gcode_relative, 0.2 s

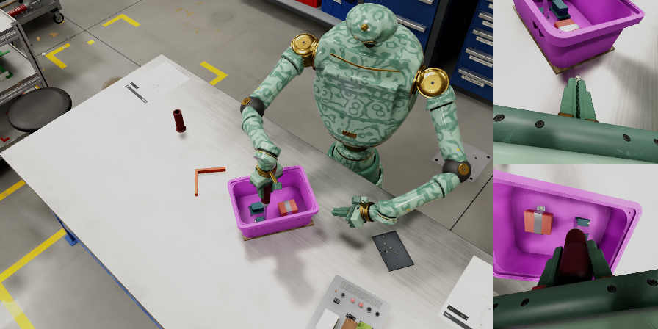R 580 -165 194, 3 -4 -100, 90 -42 4, 35. L 478 73 83, -1 -84 -54, -100 1 0, 2. Base. Camera 1448 301 1521, -55 -34 -76, -47 88 -6

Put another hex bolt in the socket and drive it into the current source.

T1 G91 G1 X-0.3 Y0.1 Z16.9 A0.0 B0.0 C0.0 S22.2
T2 G91 G1 X0.0 Y0.0 Z0.0 A0.0 B0.0 C0.0 S0.3
